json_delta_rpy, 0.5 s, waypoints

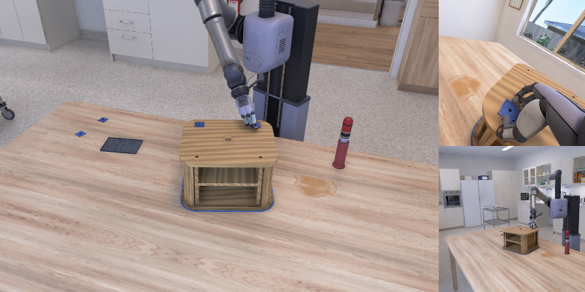R 369 227 184, -26 30 -92, 73 68 1, 18, tips 14 19 91, 14 60 92, 5 38 53, -8 36 47. Base. Camera 1344 953 912, -61 -56 -56, -68 73 1

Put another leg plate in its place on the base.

{"arm": {"position": {"x": 0.4, "y": -0.2, "z": -0.9}, "rotation": {"roll": 0.0, "pitch": 0.1, "yaw": 0.0}, "grip": 0.37, "thumb": {"thumb_x": -2.0, "thumb_y": -9.2, "thumb_z": -0.3}, "index": {"index_x": -1.1, "index_y": 9.3, "index_z": -0.4}, "middle": {"middle_x": 0.0, "middle_y": -1.5, "middle_z": 5.0}, "ring": {"ring_x": 0.0, "ring_y": -1.5, "ring_z": 4.5}}, "base": {"forward": -0.1, "left": -0.1, "turn_left": 0.0}}
